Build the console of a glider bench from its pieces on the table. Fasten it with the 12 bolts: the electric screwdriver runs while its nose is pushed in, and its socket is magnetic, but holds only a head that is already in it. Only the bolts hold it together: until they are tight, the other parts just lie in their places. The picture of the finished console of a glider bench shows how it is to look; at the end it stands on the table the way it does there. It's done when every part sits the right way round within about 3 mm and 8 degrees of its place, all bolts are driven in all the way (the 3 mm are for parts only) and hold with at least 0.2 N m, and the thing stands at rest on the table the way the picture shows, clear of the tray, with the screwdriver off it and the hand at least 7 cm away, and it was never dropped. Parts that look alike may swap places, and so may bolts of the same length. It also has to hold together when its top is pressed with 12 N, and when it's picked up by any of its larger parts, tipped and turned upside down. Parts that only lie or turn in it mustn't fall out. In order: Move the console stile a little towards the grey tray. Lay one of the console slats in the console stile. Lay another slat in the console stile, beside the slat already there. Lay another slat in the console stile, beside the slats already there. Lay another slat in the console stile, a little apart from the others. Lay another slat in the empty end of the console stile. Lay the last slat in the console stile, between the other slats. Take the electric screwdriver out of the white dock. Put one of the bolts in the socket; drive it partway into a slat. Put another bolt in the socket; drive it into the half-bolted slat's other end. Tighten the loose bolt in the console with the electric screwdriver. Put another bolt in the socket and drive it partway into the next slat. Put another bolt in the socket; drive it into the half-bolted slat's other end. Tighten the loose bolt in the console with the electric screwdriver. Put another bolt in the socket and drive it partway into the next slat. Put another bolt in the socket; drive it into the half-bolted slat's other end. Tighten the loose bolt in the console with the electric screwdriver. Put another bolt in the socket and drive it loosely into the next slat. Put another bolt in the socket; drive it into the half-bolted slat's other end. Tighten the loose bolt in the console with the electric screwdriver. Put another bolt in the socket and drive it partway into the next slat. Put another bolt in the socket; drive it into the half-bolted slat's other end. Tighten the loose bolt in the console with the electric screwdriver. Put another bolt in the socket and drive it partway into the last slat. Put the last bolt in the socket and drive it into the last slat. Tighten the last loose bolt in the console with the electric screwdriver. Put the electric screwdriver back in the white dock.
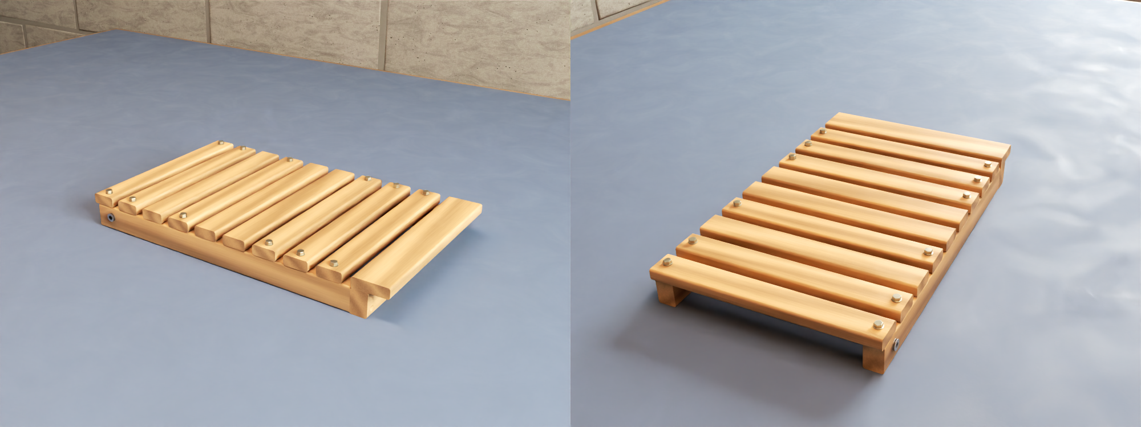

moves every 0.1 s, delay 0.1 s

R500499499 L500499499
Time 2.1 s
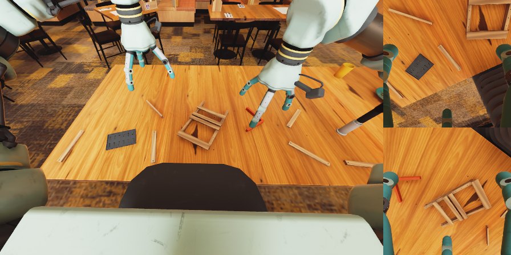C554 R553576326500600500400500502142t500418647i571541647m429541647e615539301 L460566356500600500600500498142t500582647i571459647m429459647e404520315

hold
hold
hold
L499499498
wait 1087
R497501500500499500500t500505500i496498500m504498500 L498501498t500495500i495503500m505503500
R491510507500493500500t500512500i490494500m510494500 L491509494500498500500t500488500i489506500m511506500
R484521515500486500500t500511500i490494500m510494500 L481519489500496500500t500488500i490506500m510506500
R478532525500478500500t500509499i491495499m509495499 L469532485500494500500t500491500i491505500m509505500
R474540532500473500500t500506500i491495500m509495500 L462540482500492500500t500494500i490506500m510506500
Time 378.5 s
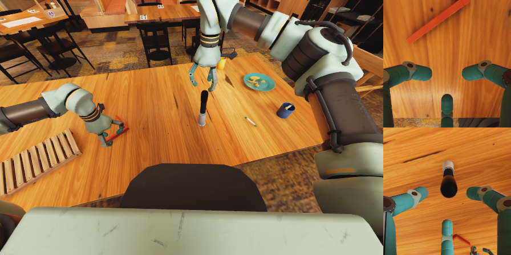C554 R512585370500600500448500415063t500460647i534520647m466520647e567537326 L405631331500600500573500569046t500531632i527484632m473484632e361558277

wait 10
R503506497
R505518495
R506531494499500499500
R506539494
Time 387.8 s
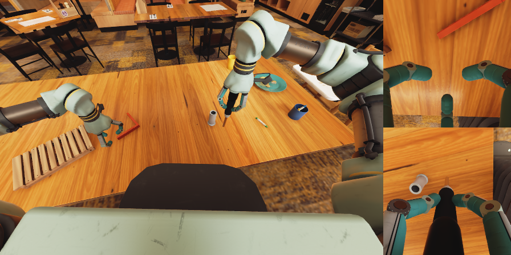C555 R536593344500600499448499415023t500480646i514508646m481511646e597546314 L404630330500600500573500569046t500531632i527484632m473484632e359558276

B489557531
B489554529
B491548526
B493538521
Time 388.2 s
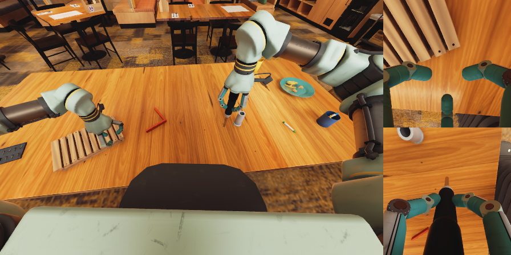C554 R538592344501600499448500415023t500481646i514508646m481511646e601546314 L406631331501600500573499569046t500531632i527484632m473484632e362558277

B495527515
B497513508
B499508505
B500515508
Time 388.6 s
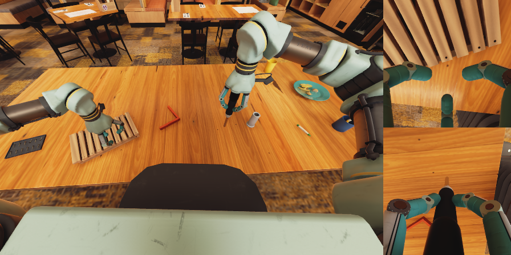C554 R538593344500600499448499415023t500480646i514508646m481511646e601546314 L405630331500600500573500569046t500531632i527484632m473484632e361558278

B500529514
B500541520
B499550525
B499556529
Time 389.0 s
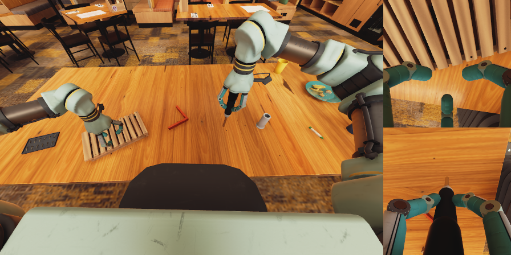C555 R536593344500600499448499415023t500481646i514508646m481511646e597546315 L404631330500600500573500569046t500531632i527484632m473484632e359558276

B498558530
B498556529
B499550526
B500541521
